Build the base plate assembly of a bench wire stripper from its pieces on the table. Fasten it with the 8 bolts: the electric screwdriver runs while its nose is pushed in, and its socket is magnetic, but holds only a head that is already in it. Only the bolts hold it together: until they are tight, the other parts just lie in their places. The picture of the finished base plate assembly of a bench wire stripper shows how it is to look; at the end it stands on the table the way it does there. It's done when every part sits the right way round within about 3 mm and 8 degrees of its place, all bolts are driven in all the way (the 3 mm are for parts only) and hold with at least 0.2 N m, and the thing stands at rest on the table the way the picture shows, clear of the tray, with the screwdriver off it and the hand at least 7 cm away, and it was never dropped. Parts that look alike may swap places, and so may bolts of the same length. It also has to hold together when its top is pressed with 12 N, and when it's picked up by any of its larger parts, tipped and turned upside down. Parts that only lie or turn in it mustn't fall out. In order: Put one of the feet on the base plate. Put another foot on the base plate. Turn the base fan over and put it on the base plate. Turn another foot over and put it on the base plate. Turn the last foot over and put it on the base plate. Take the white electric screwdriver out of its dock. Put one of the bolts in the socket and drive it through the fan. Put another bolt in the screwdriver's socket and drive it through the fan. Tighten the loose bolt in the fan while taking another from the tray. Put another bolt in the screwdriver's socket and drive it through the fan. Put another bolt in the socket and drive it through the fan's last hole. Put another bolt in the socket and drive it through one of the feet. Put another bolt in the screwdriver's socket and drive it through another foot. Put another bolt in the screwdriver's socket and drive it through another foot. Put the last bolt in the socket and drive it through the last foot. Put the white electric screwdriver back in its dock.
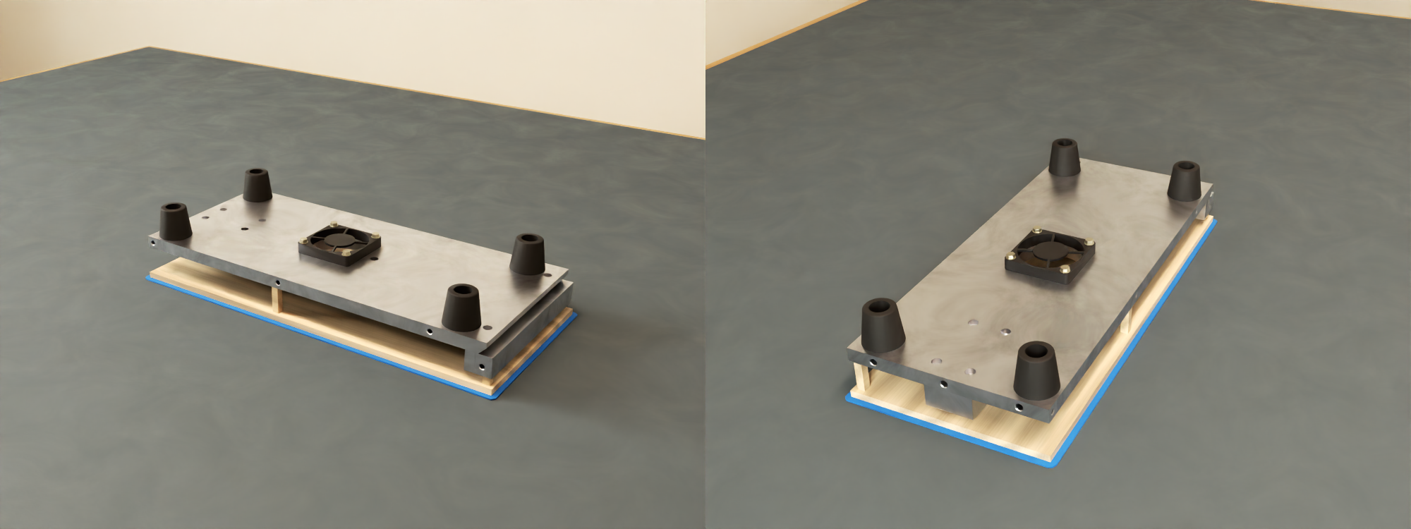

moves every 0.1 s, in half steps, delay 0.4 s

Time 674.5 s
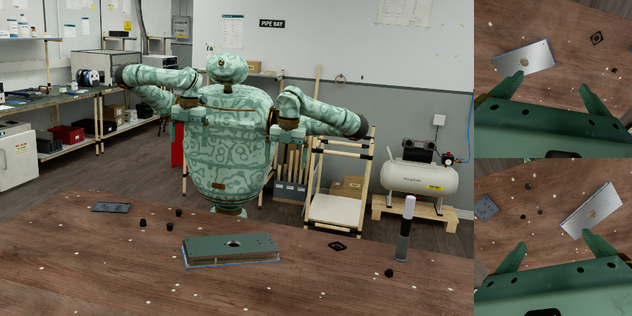C517 R463599620500600499595500470110e401548659 L546608596500600500595500470110e608577623

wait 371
R500498502 L500498502
R500488502 L500488502e501480506
R501470504 L501470504e503456514
R501454506498500500500 L501454504498500500500e502438516
R501448504e508452515 L501448504e502432516
R500446500e510448514 L500446500e499430515
R500450498e509448512 L498448499e499434513
R500458498e506456509 L500458500e498444509
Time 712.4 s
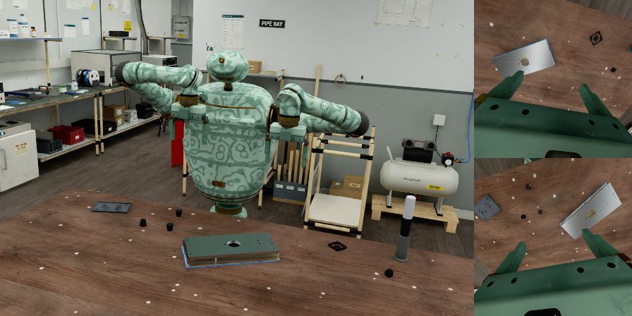C517 R463596620500600499595500469110e401544660 L546605596500600500595500470110e608573625

R500476500 L500474500
Le499482502
R497500497502500500500
L500498500500500500500
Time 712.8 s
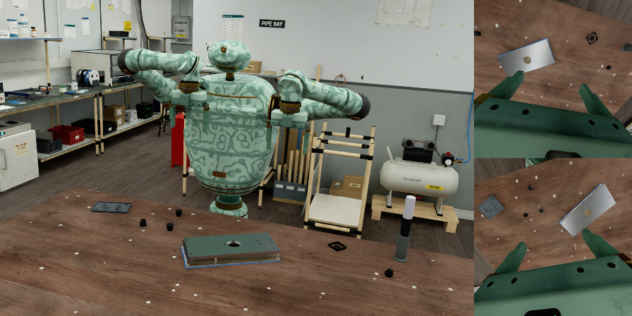C517 R463585621499600499595500469110e403533663 L546593596500600500595500470110e608558628

hold
L500498502
R500498502
hold
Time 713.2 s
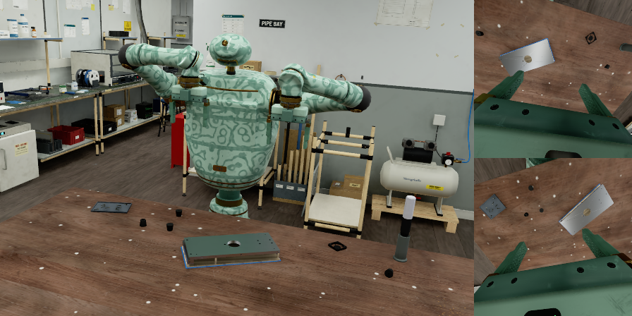C517 R463582620500600499595500470110e404530663 L546590596500600500595500470110e608553629

B501503500
B502513500
B504527500
B505537500
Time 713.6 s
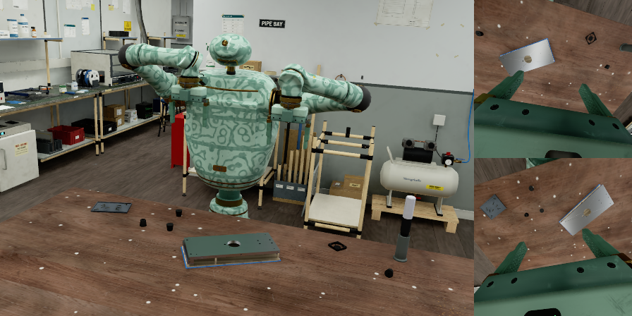C517 R462582620500600499595500470110e404530663 L546590596500600500595500470110e608553629

B506543501
B507542501
B506536500
B504525500
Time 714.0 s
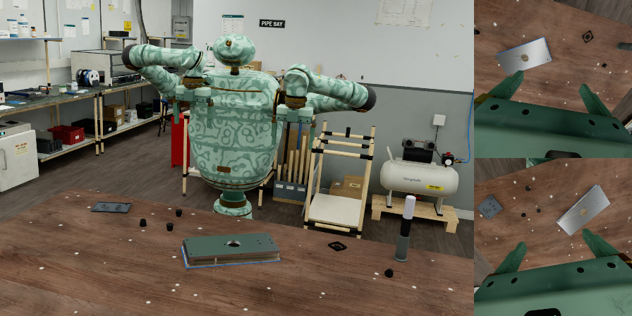C517 R469582617500600499595500470110e409530660 L552590593500600500595500470110e613553626

B502512500
hold
hold
hold
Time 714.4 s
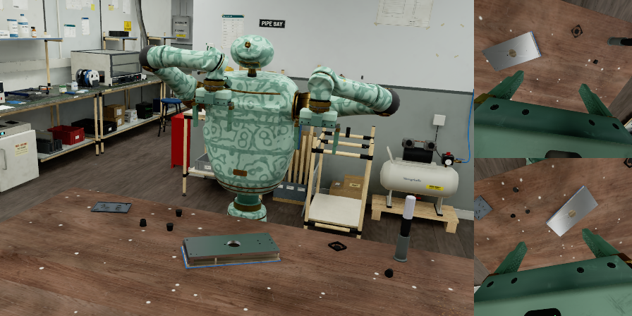C517 R485582609499600500595500470110e425530652 L568591585499600500595501470110e629553618

hold
hold
hold
hold
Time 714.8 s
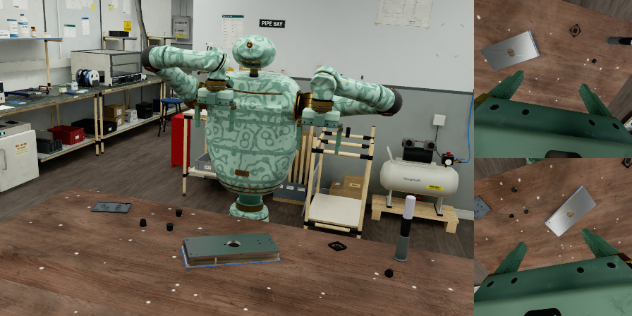C517 R485582609500600499595500470110e427530651 L569590585500600500595500470110e631553617

hold
hold
hold
hold
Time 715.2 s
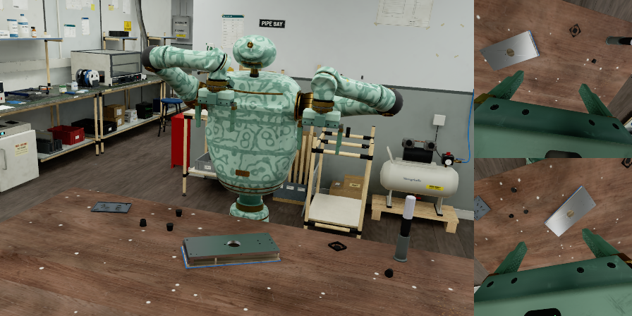C517 R486582609500600499595500470110e427530651 L569590585500600500595500470110e632553617

hold
hold
hold
hold
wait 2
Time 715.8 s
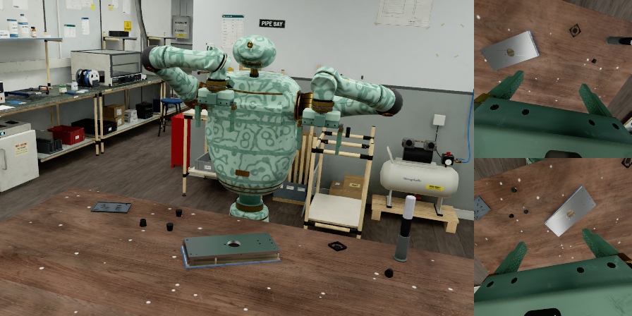C517 R486582609500600499595500470110e427530651 L569590585500600500595500470110e631553617

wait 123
R505500503501500496500
R509504504502502491500
R516506506504504485500e490510500
R523506509507504478500e486510501
R531504509507506471500e480516503
R538504511510510465500e474524502
R544500512512514456500e470530503
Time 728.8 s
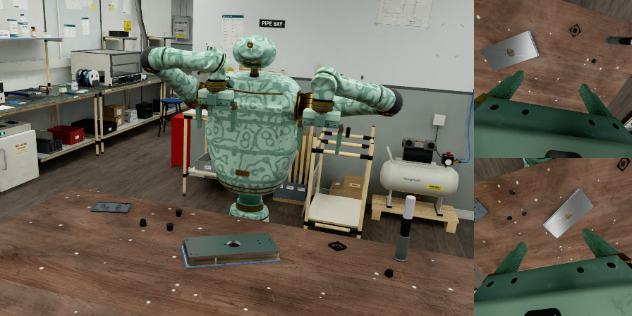C517 R487583609504600501595496469110e426531651 L569590585500600500595500470110e631553617

R550490511514518449500e466534506
R552480510519524444500e465540507
R552466504524530439500e461542509
R548454495527536434500e458546512
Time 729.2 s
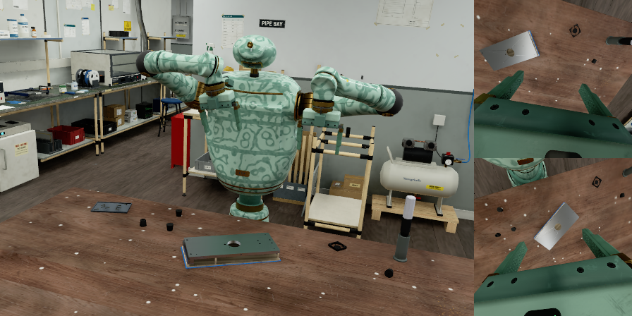C517 R494584611527596506590478463110e423534651 L569590585500600500595500470110e631553617

R539442484532542430500e456550515
R523430470540548428500e455554519
R505424452546556427500e457556525
R480428433552562426500e456560529 Le500508498
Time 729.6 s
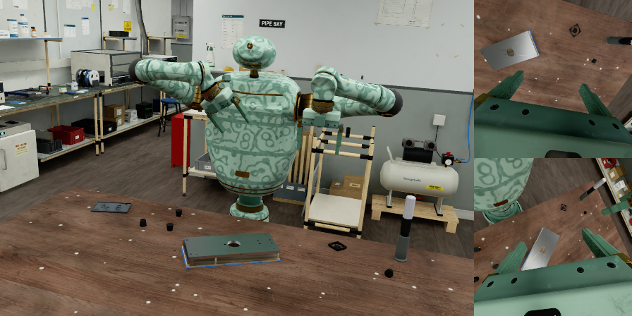C517 R505579612565576510566452442110e415542653 L569590584500600500595500470110e631554617

R451434417558566424500e455560536
R423452401565570427500
R394472396571572427500e461554544
R370506398576574430500
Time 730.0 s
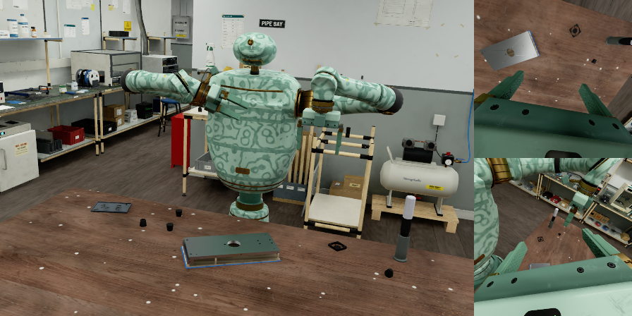C517 R509564604595532495511454412110e407552656 L569590585500600500595500470110e632552617

R350546407580574433500
R339584422583574437500
R334618446587572442500e472544556
R338642478588570446500
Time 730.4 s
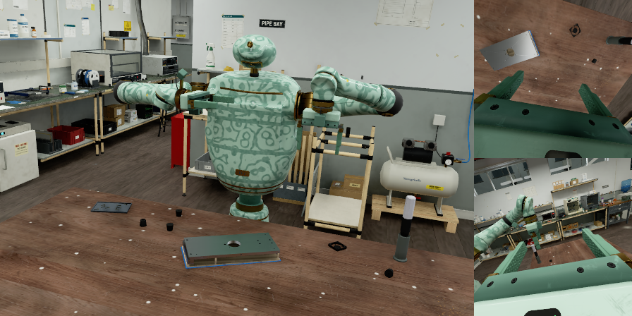C517 R491556583588495452453510412110e398563664 L569590584500600500595500470110e631553617

R351664514589568452500e477534559
R363672546589566458500e481530558
R381674578588562462500
R399662603583556470500e487514557
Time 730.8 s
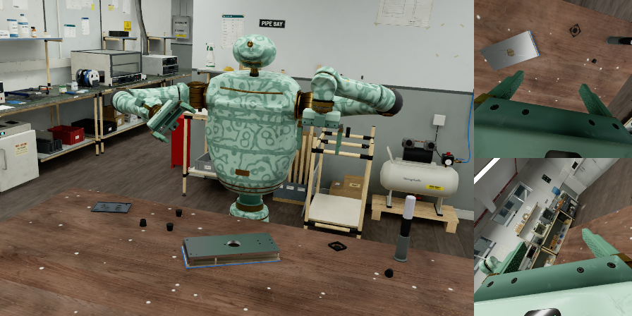C517 R457576569550507414440575471110e392573676 L569591584500600500595500470110e632553617

R414646622580552474500
R429626632576546482500e493506549
R440602636571542487500
R450582634564536491500e495500538
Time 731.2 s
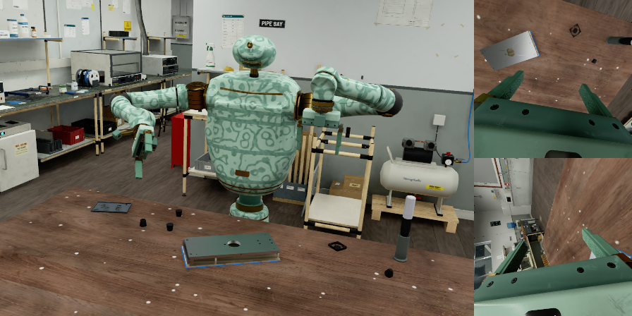C517 R430611580518553417471583547110e387579688 L569590584500600500595500470110e631554617

R458564625558532492500
R464548616552526496500
R469532602545522497500
R479522590537518499500
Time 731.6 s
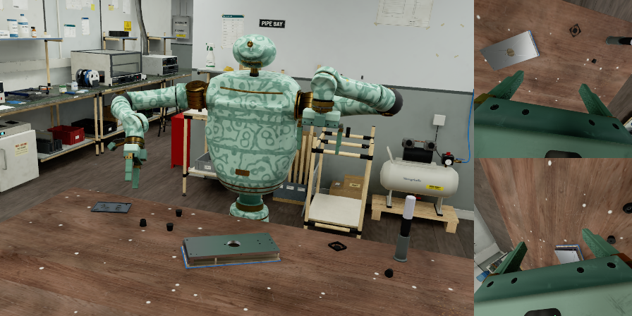C517 R415636608505587451503549587110e386580700 L569590585500600500595500470110e631553617

R483514574531514501500
R485510557525510500500
R490506542518506500500
R494502526511504502500
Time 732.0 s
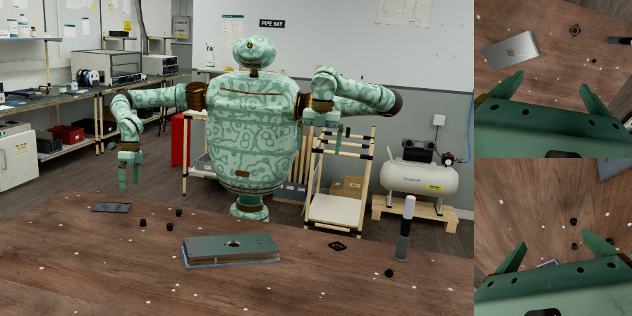C517 R408645631502598482521517596110e385579707 L569590585500600500595500470110e631554617

R497500511504502501500
hold
hold
R500500502
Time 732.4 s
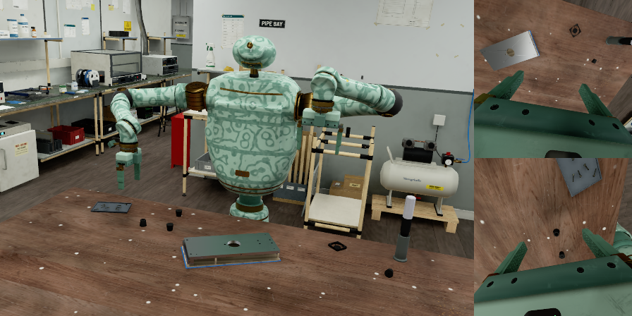C517 R406647642501600498528502596110e385578710 L569590585500600500595500470110e631554617

hold
hold
hold
hold
hold
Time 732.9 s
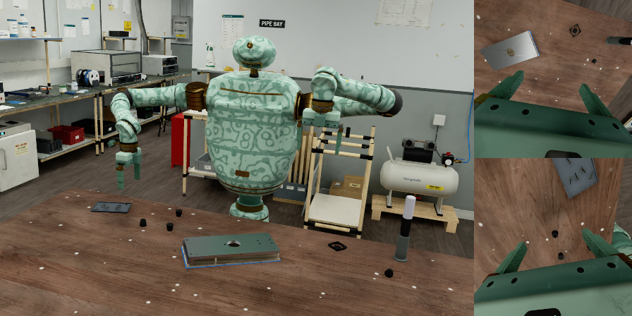C517 R405647642501600499528501596110e385578710 L569590585500600500595500470110e631554617

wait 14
R500500500500500500474 L500500500500500500486
R503502497500504500500 L506504499
R507506496500510500462e502512493 L514512497500502500460
R515520492500520500500 L525528492500502500470
R523534486500530500490 L536542489500504500478
R533548482500540500500 L550558486500504500500
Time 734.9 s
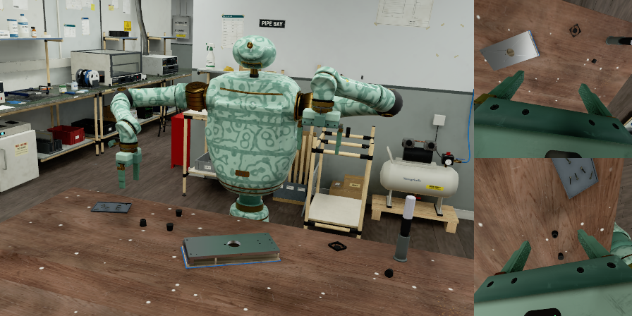C517 R405648642501600499528501596084e385578711 L569591585500600500595500470097e631554617

R538556480500546500500 L560568483500506500500
R533564484500544500500 L562572483500506500500
R526568488500536500500 L559570481498506500500
R517562492498524500500 L559570480498506500500
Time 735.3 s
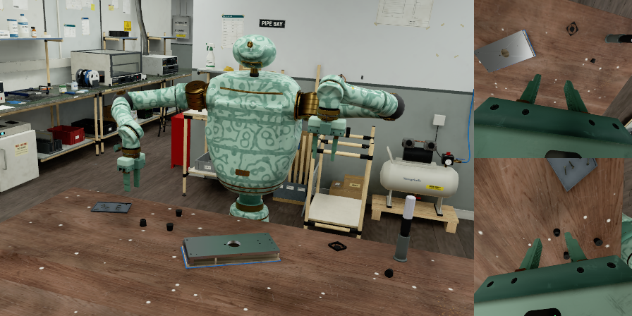C517 R409653640501600499545500589046e385581707 L575598583500600500595500468047e635557619

R510550498498514500500 L561570481500506500500
R506534501 L559568481500504500500
R502520500500502500500 L558566484498504499500
R500510500 L560568483498506499500
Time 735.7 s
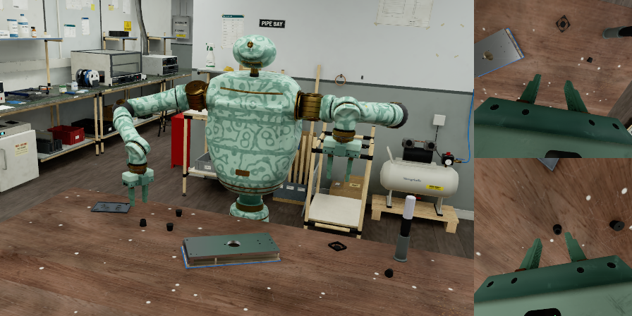C517 R416667637501600499569500572046e387588700 L588613578499600500593501464047e641565626

L562570483500506500500
L559572481500504500500
L557574480498504500500
L554576479498506500500
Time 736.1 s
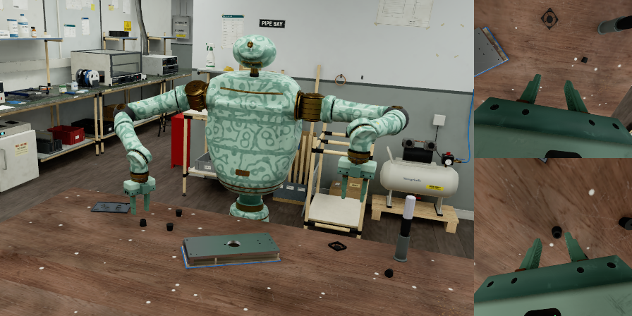C517 R417674636501600499572500569046e388592698 L601628574500600500592500460047e645570631

L554576477498506500500
L552576477498506500500
L552574477498504500500
L549574480498504499500
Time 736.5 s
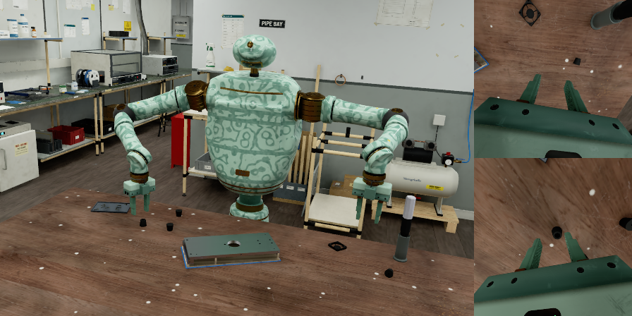C517 R417674636501600499572500569046e388593698 L614644570500600501590501456047e646572633

L545574483498504499500e481520474
L535566490
L523552492498502500500
L510538500
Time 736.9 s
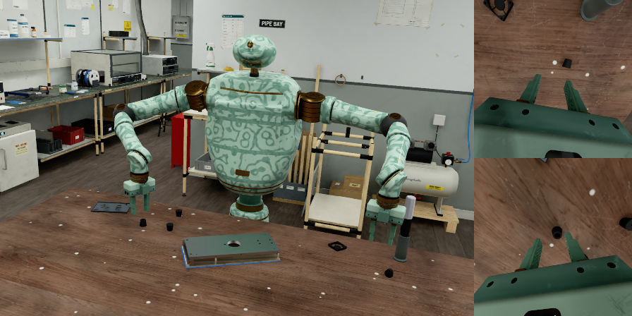C517 R417674636501600499572500569046e388593698 L625661565499600501588501453047e644576630

L502522500
L500510500
hold
hold
